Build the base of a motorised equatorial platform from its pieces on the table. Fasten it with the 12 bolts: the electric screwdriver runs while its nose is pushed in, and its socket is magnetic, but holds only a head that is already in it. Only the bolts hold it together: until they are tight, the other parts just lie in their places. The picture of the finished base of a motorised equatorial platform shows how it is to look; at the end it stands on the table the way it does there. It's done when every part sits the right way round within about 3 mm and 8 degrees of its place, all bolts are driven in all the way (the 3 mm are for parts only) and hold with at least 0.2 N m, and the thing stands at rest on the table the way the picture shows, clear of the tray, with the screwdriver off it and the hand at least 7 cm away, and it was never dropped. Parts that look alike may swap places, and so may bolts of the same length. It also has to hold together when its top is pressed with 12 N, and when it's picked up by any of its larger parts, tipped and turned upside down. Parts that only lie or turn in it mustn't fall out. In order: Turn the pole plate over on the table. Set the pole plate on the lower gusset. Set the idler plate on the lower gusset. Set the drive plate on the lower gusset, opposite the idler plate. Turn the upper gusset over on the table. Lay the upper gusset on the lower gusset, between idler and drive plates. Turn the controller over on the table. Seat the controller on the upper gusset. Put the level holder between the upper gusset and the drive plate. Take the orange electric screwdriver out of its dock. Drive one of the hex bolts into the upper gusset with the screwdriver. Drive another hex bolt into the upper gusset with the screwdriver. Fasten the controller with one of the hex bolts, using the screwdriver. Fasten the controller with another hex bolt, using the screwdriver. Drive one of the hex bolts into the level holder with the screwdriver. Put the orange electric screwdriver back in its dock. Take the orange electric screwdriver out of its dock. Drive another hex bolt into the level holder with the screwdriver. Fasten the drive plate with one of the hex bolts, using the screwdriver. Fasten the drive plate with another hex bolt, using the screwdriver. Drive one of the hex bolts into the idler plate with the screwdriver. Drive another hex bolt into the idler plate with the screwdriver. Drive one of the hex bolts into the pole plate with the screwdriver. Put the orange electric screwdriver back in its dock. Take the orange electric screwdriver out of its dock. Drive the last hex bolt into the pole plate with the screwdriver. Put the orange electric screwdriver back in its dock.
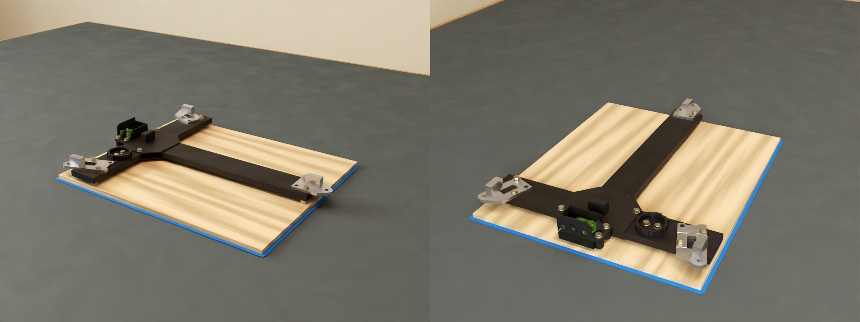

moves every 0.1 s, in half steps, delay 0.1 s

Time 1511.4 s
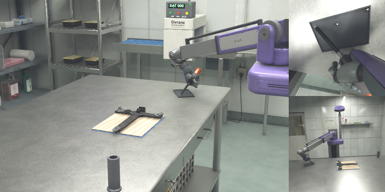C516 R582643807573519434499596527000t536565601i519531573m506528574r492526570l480527570e562599814

Rm499500499
Rt498502500
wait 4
Rl503500483
Rt498503498
Rm500501498
hold
Ri501500496m501501499
hold
hold
Ri501499496m500500499
hold
hold
hold
Rm500499499
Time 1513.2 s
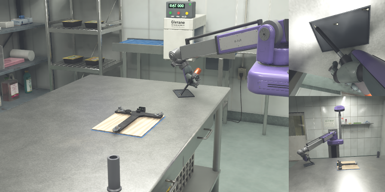C516 R582643807573519434499596527000t536566601i519532573m506529574r492526570l480527570e562599814

hold
Rt498501499r499503485
hold
hold
hold
Rt499501500i501498496
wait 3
Rt498502500r500503485
Rm499501498
hold
Ri501499496
Rm500500499
Rt498503498
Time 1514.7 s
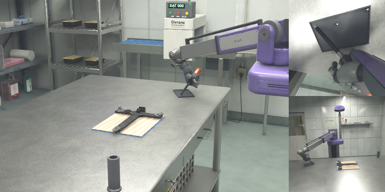C516 R582643807573519434499596527000t536565602i519531574m505529574r492526570l480527570e562599814

hold
hold
Rm501500499
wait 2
R499490494i500500496
R497476488503498501500
R487468477507494501500
R477470465512486501500
R467474449516478501500i501499496
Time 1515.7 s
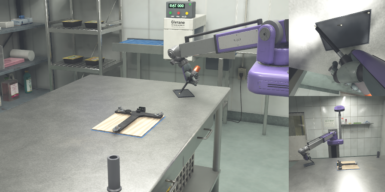C516 R580639804575521437498595530000t536566601i519532573m506529574r492526570l480527570e560595811

R457476438519472502500m500499499
R452478432521468501500
R451478430521468503500
R453478429521468503500
R454478427521468503500
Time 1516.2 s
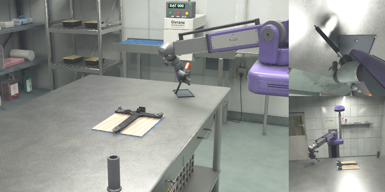C516 R569633788588531465487589545000t536566601i519532573m506528574r492526570l480527570e548587782

R452478423521468503500m499500499l504501483
R451476421521470503500
R451476419521470503500
R452476419521468503500
R454476418521468503500l503500483
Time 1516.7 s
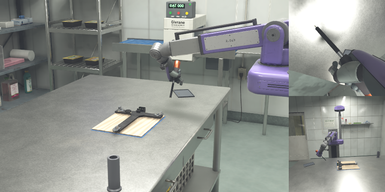C516 R555628768593536500470578555000t536566601i519532573m505528574r492526570l480527570e539582747

R453476416521468503500
R451476415521468503500m501501498
R450476413521470501500i501498496
R447476412519470502500
R449478411519470502500m500500499
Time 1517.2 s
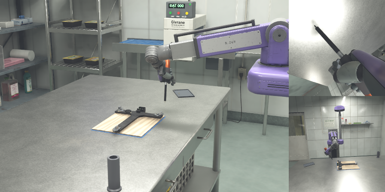C516 R541622747588534535452566558000t536565602i519531574m506529574r492526570l480527570e535579712

R452480412521470501500
R453480410521468503500
R461490417517472503500i501499496
R470506432514476502500
R481520456510484502500
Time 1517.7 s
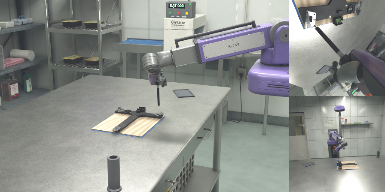C516 R528618724573526563435554553000t536565602i519531574m506529574r492526570l480527570e533580681

R493528481r499503484
R500524496l502500483
R501510502
Rt498502500
Rl503500483
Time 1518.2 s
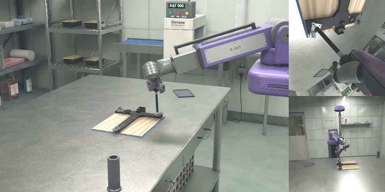C516 R526623720570523568432552552000t536565602i519531574m506529574r492526570l479527570e533587674

R503498501
hold
hold
Rt498502498
hold
Rl503501483
hold
R503498501498500501500t498502499
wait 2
R501496502
Rm500499500
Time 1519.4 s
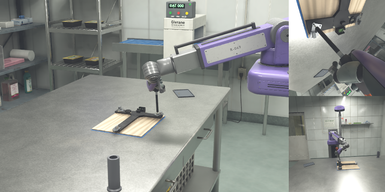C516 R526623720570524567432553551000t536565601i519531574m506529574r492526570l480527570e533587674

hold
hold
Ri501500496m500500499
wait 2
Rm500501499
hold
Rr500503485
Ri501499496
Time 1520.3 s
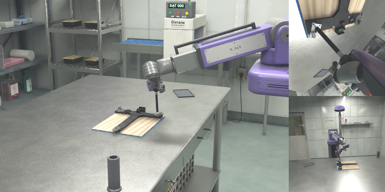C516 R526623720570524567432553551000t536565601i519532573m506529574r492526570l480527570e533587674

Rl503500483
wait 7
Rt499503499
Rm500500499
Ri501498496
hold
Rt498502499
hold
hold
hold
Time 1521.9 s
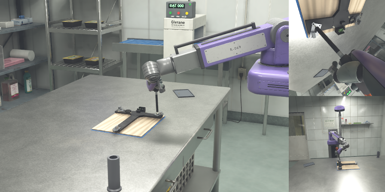C516 R526623720570524567432553551000t537565602i519531574m506529574r492526570l480527570e533587674

Ri500499496
Rr499503484
hold
hold
Rm500499499
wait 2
R504500500499500503500
R505506497498500505500t498502499i501499496
R505508497
R504506500
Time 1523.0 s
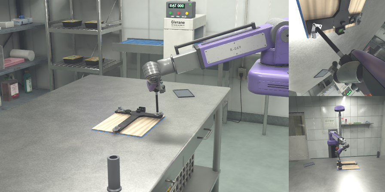C516 R526624720570525567432552551000t536565602i519531574m506528574r492526570l480527570e534587674

R501502502m500501500
R500500504
hold
R503500505
R502498499505500502500m500500499
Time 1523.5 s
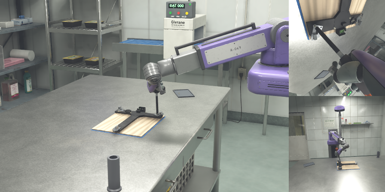C516 R526625720569526567431552551000t536565602i519531574m506529574r492526570l480527570e534588674

R504494489512500503500
R506490480520500504500
R508488474524500504500
R507490472524500504500
R506492475521500503500t497503498
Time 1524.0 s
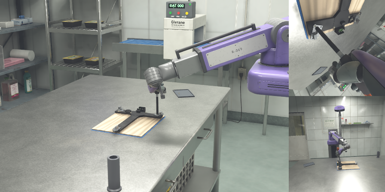C516 R527624716569518570430543557000t536565602i519531574m506529574r492526570l480527570e535592668

R503494483514500502500
hold
R502496499
Rt498502499
hold
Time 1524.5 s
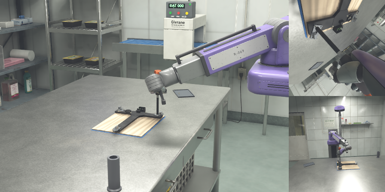C516 R528623713568510572430535562000t536566601i519531574m506529574r492526570l480527570e536595663

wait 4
R503498501m500500498r500503485
hold
hold
hold
Ri501500496
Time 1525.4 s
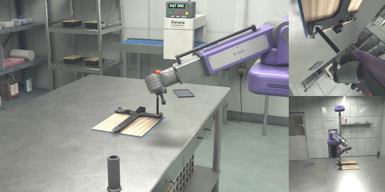C516 R528623712569510572430535562000t536566601i519531574m506529574r492526570l480527570e536595663

hold
Rt499501500
hold
hold
Rm500499499
Ri501499496
hold
Rm500500499
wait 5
Ri501498496
hold
Rm500501499
Rt498502499
Rr499503485
hold
hold
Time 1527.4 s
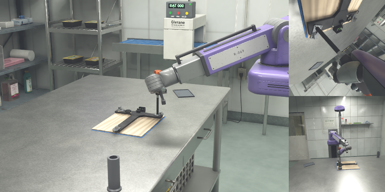C516 R528623712569510572430535562000t536565602i519531574m506529574r492526570l480527570e536595663

hold
Ri501499496
hold
Rm500500499
hold
hold
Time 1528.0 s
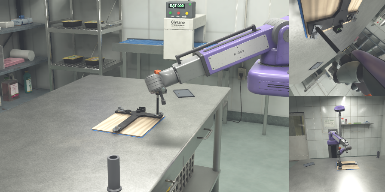C516 R528623712569510572430535562000t536565602i519531574m506529574r492526570l480527570e536595663

Rl502500483
hold
hold
R501502502m500499499l503500483
R502504504t498503498
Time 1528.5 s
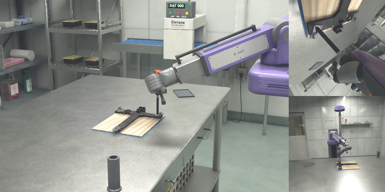C516 R528623712569510572430535562000t536565602i519531574m506529574r492526570l479527570e536595663

R504502505
R504500505
R501500506
R499500503
R497500499i501500496
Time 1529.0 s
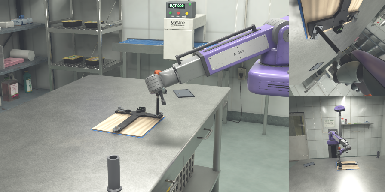C516 R528624713568511572429535561000t536565601i519531574m506528574r492526570l480527570e536596664

R498500496t498502499
R500500496m500501499
R503500496
R505500497r500503484
R506502499l504501483
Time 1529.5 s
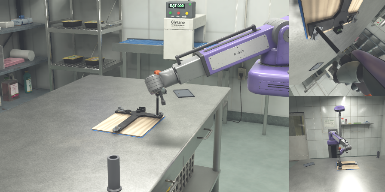C516 R527624712568511572430536561000t536565601i519532574m505529574r491526570l479527570e536596663

R508502503
R504502505
R500502504
R500504504l503500483
R501504502i500499496
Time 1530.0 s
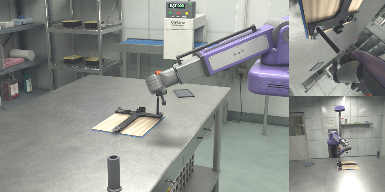C516 R528624713569512572429535562000t536566601i519532573m505529574r492526570l480527570e536596663

R500504500t498502500l502502481
R500504500m500499500
R503504501
R503504501t498502499
Rt498501500i501498496m500500499
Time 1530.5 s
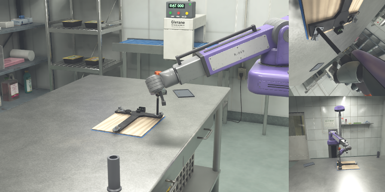C516 R528625713568512572429535561000t536565602i519532573m505528574r492526569l479527569e536596664

R501504502t499500500
hold
R501504502
hold
R501504502
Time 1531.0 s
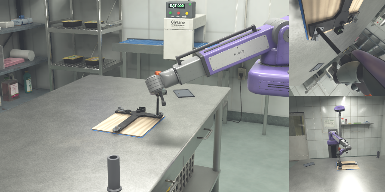C516 R528625713568512572429535561000t536564603i519531574m505528574r492526569l479527569e536596664

Rm500501499
Rl502501481
hold
Ri502499495
R502504499r501504485l503502480
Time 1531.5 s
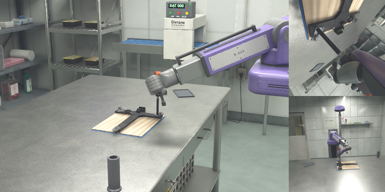C516 R528625713568512572429535561000t536564603i519531574m505529574r492526569l479527569e536597664

hold
hold
R500504500
hold
Ri501500496r500503485
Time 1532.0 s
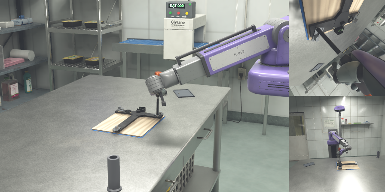C516 R528625713568512572429535561000t536564603i519531574m505529574r492526570l479527569e536597664

R501504502m501500499
R500506500
hold
hold
Ri500499495m500499499r500503485
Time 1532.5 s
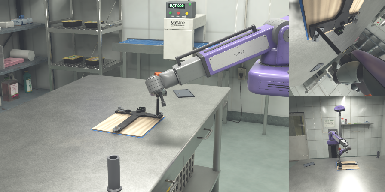C516 R528625713568512572429535561000t536564603i519532574m506529574r492526570l479527569e536597663

hold
Rl503501479
Rm499500499
hold
hold
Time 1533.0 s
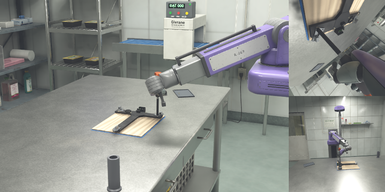C516 R528625713568512572429535561000t536564603i519531573m506528574r492526570l479527569e536597663

R500504500
Rr499503485
Rl504501480
R500504500l503501480
Ri501499496
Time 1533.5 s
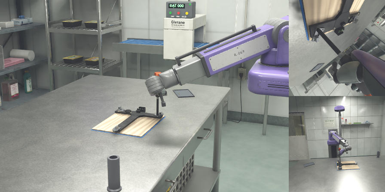C516 R528626713568512572429535561000t536564603i519531573m505528574r491526570l479527569e536597663

Rl504501480
Rm501501499r500503485
Rl503501479
hold
Rr501503485l504500481
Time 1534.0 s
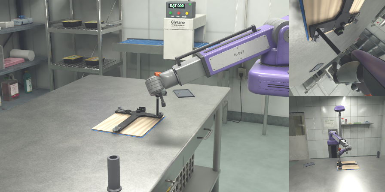C516 R527626713568512572429535561000t536564603i519531574m506529574r491526570l479527569e536597663

hold
Rm500500499
hold
hold
hold
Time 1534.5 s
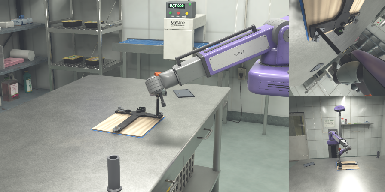C516 R528626713568512572429535561000t536564603i519531574m506529574r492526570l479527569e536597663

Rr500503484
hold
hold
Rt498501499
Rt497502499m499499499
hold
Rt497502499
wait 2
Rt497502499
hold
Rt497503499m501500499
hold
Rm501501499
hold
Ri502500496
Rt497503498m500500499l503501482
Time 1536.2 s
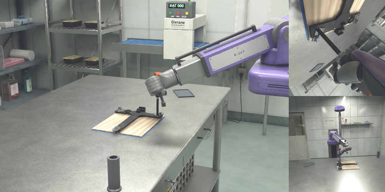C516 R528626713568512572429535561000t535565602i519531574m506529574r492526570l479527569e536597663

hold
hold
Rt499501500
Rt499500500i501499495
hold
Rt499500500
Rm499500499
hold
hold
Ri501499496
Rl504501482
hold
hold
Ri501498496m501500499
hold
hold
hold
Rl503501482
Ri501499495
hold
hold
hold
hold
Ri501500495
hold
Rm499499499
hold
hold
Rm500500499
hold
hold
Ri501499496
hold
Rm501501499
hold
Rl503501483
hold
hold
hold
hold
hold
Rm499500499
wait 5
Rl504501482
Rm501500499
hold
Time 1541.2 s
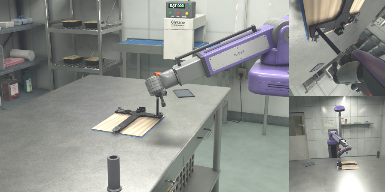C516 R527626713568512572429535561000t536564602i519531574m505529574r492526570l479527569e536597663

hold
hold
hold
Rl503501483
hold
hold
hold
Rm499499498
hold
hold
Rm500500499
hold
hold
Ri500500496
hold
hold
hold
hold
Ri501499496m501500499
hold
hold
hold
Ri501499496m500501499
hold
hold
hold
hold
hold
hold
Rm499500499
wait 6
Ri502499496m501499499
hold
hold
Ri501499496
hold
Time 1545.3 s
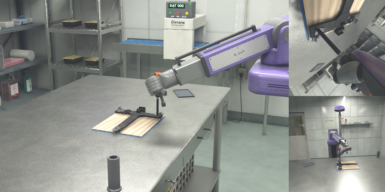C516 R527626713568512572429535561000t536564602i519531573m505529574r492526570l479527569e536597663

hold
hold
hold
hold
Rm500500499
Ri500499496
Rm499501499
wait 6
R500502500i501499496m501500498
R500496500
R500486500
R501478502499500498500
R502468508496500500500
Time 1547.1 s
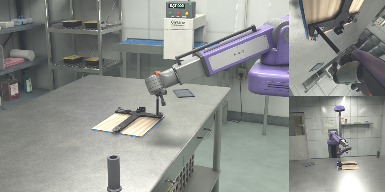C516 R527624713568511572430536561000t536564602i519531573m506529574r492526570l479527570e536596663

R507456528489502501500
R512450549485502501500
R522456578480500501500m500499499
R528472600479500501500
R531490607479500501500
